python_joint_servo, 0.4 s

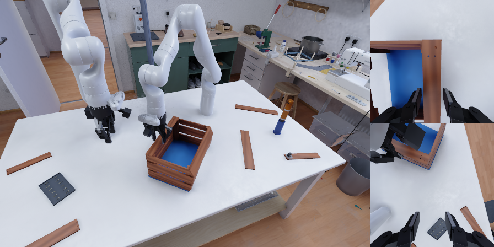R joints 2 9 -6 98 1 73 61, 420 -279 301, 0 0 -100, 94 -34 0, 48. L joints 60 35 12 82 -8 63 -3, 380 -87 180, 1 0 -100, -68 -73 0, 41. Camera 1016 -216 807, -71 29 -64, 36 93 3
right.servo_j([0.041, 0.154, -0.111, 1.716, 0.015, 1.276, 1.068])
right.gripper.move(0.048)
left.servo_j([1.043, 0.617, 0.216, 1.427, -0.135, 1.107, -0.053])
left.gripper.move(0.041)

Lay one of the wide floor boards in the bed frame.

right.servo_j([0.001, 0.177, -0.093, 1.713, 0.015, 1.256, 1.153])
left.servo_j([1.038, 0.588, 0.217, 1.419, -0.128, 1.143, -0.051])
